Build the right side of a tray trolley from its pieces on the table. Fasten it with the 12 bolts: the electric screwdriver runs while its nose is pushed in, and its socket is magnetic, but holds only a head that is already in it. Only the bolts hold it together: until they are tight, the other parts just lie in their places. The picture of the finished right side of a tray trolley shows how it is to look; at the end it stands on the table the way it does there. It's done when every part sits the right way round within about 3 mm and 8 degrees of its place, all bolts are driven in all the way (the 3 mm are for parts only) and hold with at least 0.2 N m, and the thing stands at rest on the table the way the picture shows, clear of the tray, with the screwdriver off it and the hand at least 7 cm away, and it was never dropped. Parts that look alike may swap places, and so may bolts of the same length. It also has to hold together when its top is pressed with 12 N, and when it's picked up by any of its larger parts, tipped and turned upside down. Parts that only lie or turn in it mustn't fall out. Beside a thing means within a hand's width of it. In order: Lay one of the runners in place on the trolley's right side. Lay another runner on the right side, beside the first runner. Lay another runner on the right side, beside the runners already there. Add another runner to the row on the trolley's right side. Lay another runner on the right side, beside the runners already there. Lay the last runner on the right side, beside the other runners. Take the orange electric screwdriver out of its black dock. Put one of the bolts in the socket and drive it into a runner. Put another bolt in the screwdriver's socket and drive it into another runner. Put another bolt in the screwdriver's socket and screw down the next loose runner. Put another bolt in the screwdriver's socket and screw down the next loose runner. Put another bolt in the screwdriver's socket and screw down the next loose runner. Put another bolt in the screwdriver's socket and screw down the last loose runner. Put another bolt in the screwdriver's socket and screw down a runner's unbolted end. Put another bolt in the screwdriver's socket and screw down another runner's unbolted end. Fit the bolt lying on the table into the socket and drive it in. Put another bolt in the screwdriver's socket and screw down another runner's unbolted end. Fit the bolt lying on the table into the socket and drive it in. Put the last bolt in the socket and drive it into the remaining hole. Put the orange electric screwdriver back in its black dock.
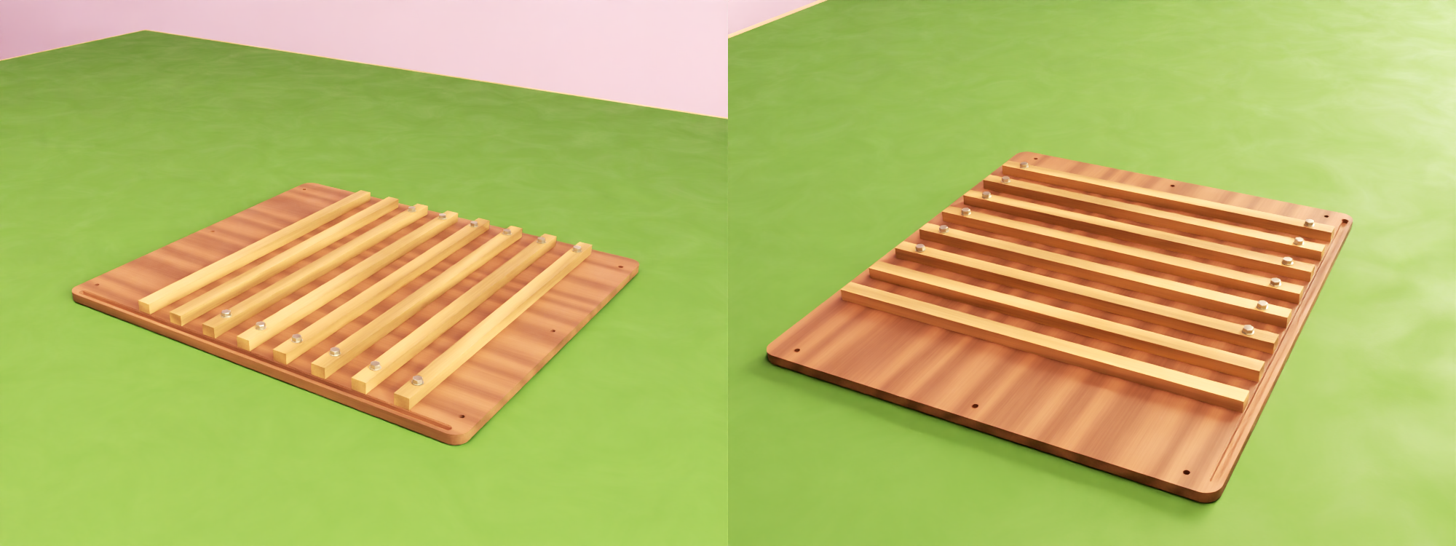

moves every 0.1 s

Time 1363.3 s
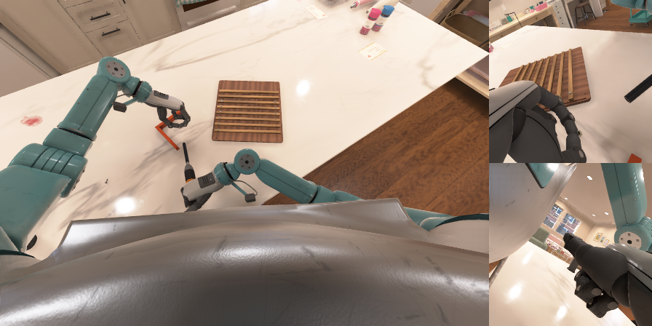C568 R460622265452580464420443480000t565595579i522538560m505536557e564605258 L444623335510594468405500470000t519461607i521449608m507455563e403578277 E496568

Lt502494496
hold
hold
hold
hold
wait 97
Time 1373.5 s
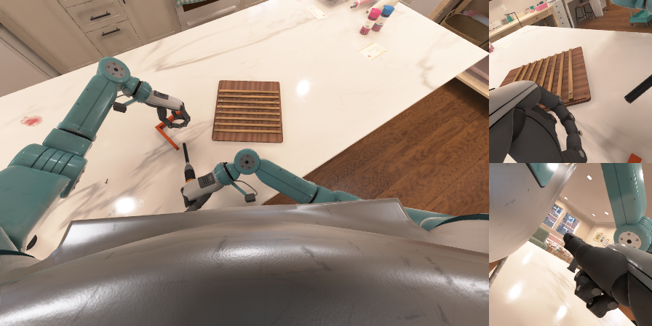C568 R460622265452580463420443481000t565595579i522538560m505536557e564605258 L444623335510594468405500470000t519461606i521449608m507455563e402578277 E496568

L499500498
L496501496501502500500
L493502493503504500500
L490503490504505500500
L486504487505506500500
